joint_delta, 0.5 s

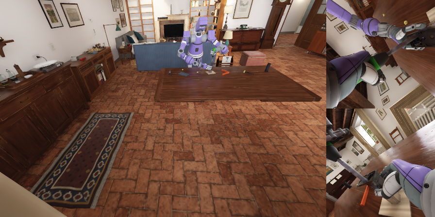R joints 90 23 -96 77 40 12 105, 537 144 855, -23 94 -25, 97 24 1, 30, tips 16 26 124, 21 71 125, 4 72 125, -12 72 123. L joints 55 48 -18 115 87 -43 -116, 579 142 1032, 95 -26 -15, 28 95 14, 0, tips 17 -39 124, 18 -46 124, 6 -40 74, -10 -39 71. Torso joints 393. Base. Camera 2536 -361 1571, -80 -9 -59, -7 100 -5

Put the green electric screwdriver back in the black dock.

R500500500500500500500485t501516496i499490497m500497499r500498500 L537506502508499480536500t504472487i505525486m500499496r500499496 B500500500
